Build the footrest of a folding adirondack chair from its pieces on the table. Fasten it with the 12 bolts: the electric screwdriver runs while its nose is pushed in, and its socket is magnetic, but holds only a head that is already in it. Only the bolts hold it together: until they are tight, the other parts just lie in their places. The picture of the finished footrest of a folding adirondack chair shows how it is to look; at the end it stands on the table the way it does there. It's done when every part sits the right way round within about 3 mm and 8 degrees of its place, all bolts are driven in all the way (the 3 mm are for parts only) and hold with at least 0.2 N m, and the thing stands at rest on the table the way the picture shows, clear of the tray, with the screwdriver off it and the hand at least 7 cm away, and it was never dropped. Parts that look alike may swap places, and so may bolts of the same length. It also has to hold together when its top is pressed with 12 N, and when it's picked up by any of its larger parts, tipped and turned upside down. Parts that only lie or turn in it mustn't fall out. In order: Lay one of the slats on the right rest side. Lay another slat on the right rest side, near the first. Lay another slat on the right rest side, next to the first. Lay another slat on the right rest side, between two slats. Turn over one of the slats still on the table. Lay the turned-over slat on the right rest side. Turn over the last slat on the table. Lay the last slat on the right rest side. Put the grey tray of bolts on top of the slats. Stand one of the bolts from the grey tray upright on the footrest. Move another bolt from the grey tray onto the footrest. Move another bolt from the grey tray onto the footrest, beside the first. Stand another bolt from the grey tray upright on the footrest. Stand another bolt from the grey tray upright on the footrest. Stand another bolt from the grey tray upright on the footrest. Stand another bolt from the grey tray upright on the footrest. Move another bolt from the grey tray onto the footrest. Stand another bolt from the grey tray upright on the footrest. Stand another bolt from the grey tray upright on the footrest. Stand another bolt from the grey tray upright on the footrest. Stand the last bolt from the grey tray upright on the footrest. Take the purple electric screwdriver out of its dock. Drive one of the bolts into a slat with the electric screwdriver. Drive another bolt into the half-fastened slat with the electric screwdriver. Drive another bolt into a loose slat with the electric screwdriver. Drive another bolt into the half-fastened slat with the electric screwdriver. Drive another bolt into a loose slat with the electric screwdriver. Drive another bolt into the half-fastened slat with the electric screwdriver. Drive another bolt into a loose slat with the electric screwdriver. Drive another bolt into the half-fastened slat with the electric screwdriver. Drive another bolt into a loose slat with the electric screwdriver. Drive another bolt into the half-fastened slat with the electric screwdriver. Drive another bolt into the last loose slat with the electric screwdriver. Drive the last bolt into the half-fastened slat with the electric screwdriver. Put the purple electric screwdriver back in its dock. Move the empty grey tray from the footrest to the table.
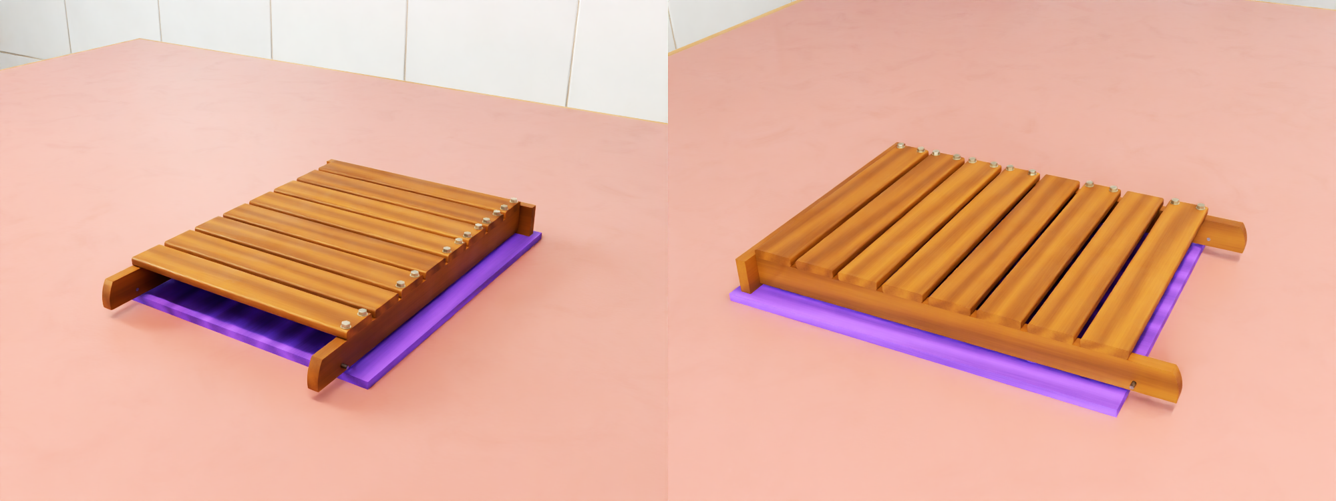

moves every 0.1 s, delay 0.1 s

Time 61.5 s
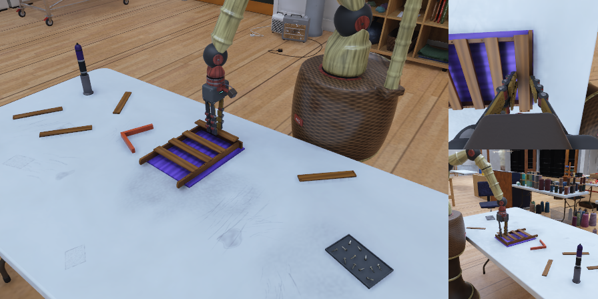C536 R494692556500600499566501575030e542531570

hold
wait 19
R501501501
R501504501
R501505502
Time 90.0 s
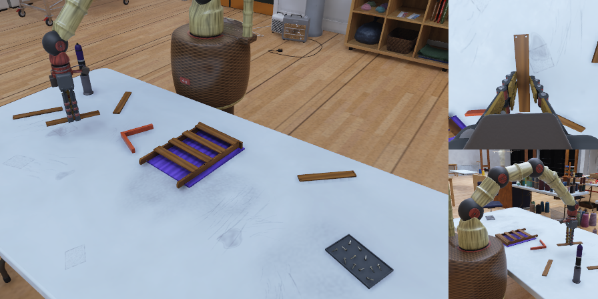C536 R358687570500600499451501587030e414552629

R554494487500475499500
R554496488500475499500
R554498488500476499500
R554497487500476499500
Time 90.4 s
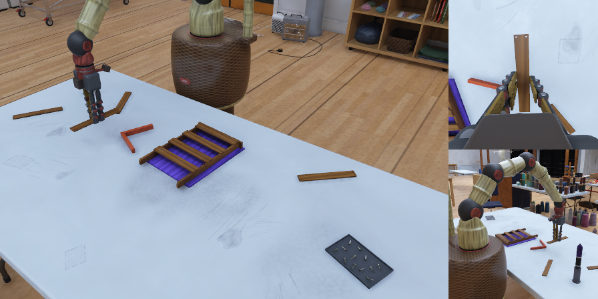C536 R385685563500600500420500559030e429543625

R553497486500475499500
R552498485500475499500
R552499487500475499500
R553500488500475499500
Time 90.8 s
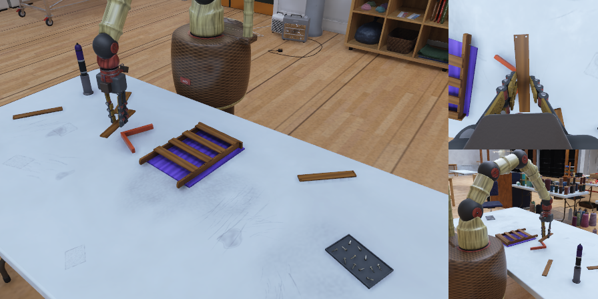C536 R405685557500600501405500530030e439540622

R554499489499476499500
R554499489500476499500
R554499488500475499500
R553499487500475499500
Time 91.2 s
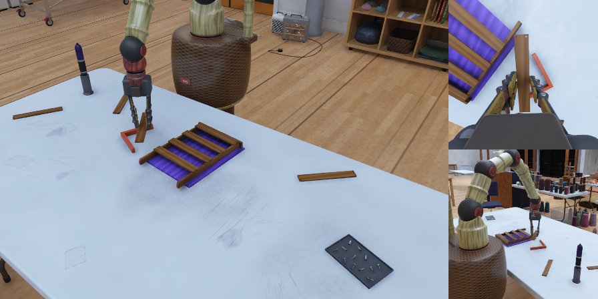C536 R428685551500600501400500493030e451538618

R553498486499476499500
R552497486499476499500
R552498487500475499500
R551500487500475499500
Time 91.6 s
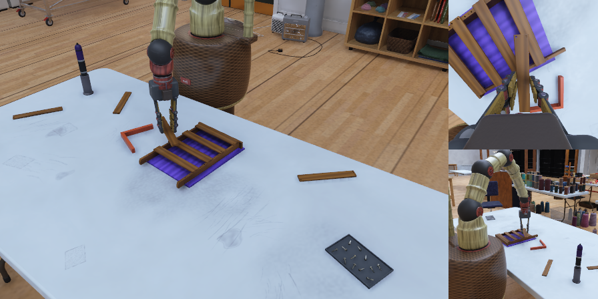C536 R454685543500600501412500452030e467538614

R549502487500477499500
R544505489499480499500
R534509492499484499500
R522510495499490499500
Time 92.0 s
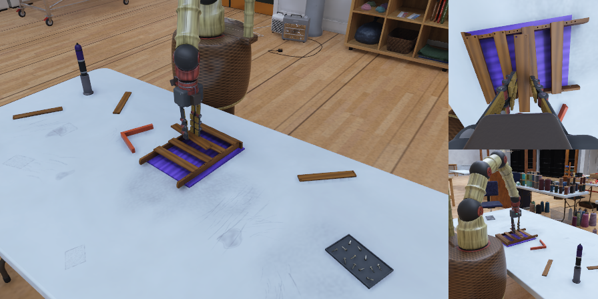C536 R472688538500600501429501429030e475541611

R509510498500495499500
R501508500
R499504501
hold
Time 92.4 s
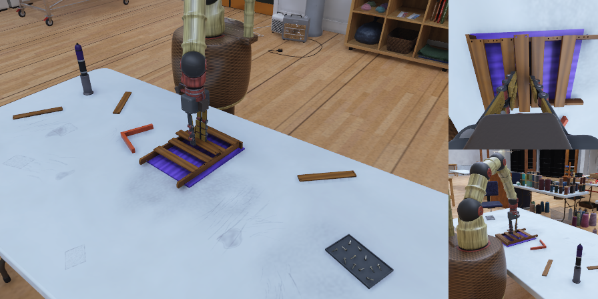C536 R475692536500600502434501425030e478545608

hold
hold
hold
hold
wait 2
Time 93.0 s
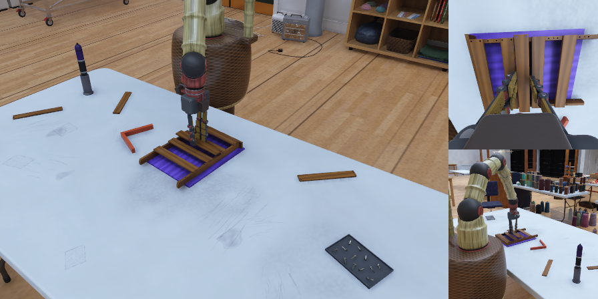C536 R475693537500600501434501425030e478545608

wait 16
R499500501499500501500
R498504502
R499505502
R499503502
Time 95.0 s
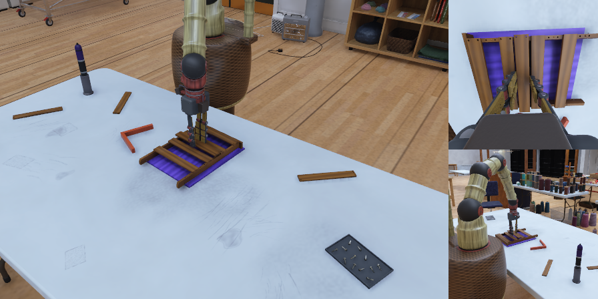C536 R475694537499600501434500425030e478546608

R499500501
hold
hold
hold
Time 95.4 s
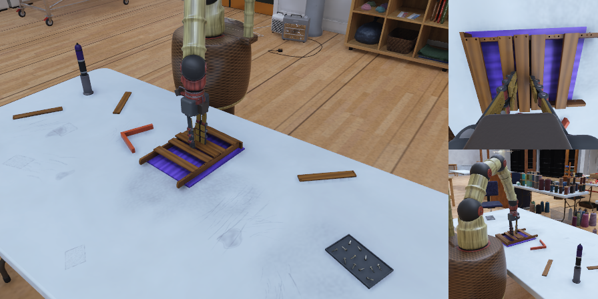C536 R475695537499600501434500425030e478546607

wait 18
R500498501500501500514
R500498501500501500505
hold
hold
hold
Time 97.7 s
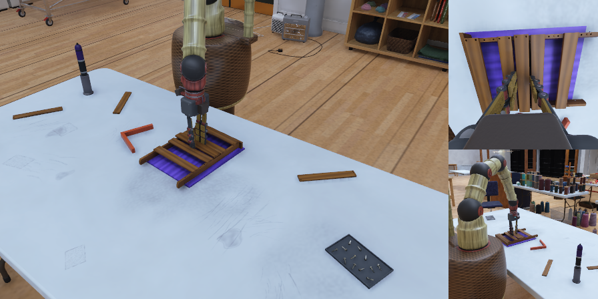C536 R475695536499600501433500425036e478547607

R500494502
R500489502
R500483502
R500480502
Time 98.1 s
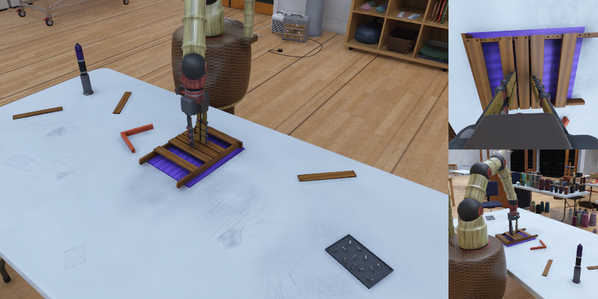C536 R475692537499600501433500425035e478544609

R500485501
R499493501
hold
hold
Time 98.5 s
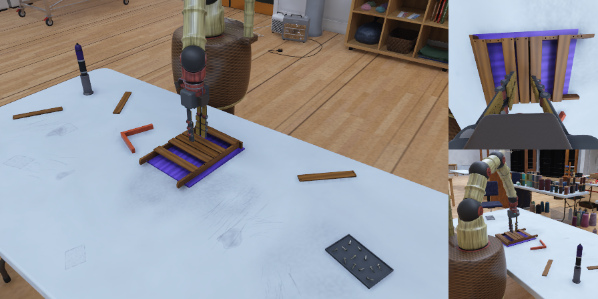C536 R475688537499600501433500425035e478542610

R500498501
hold
hold
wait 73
R498496504500500500509
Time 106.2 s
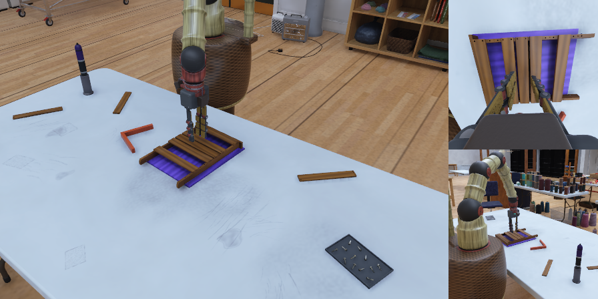C536 R475688537499600501433500425035e478542610

R493493509500502500500
R485492518499505500500
R476494527499507500500
R469495535500509500500
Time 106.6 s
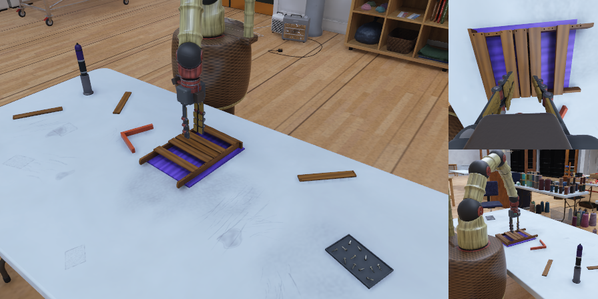C536 R469686544499600500429500430044e475537614

R465496539501511500500
R464497541501511500500
R463499541500511500500
R463499540500511500500
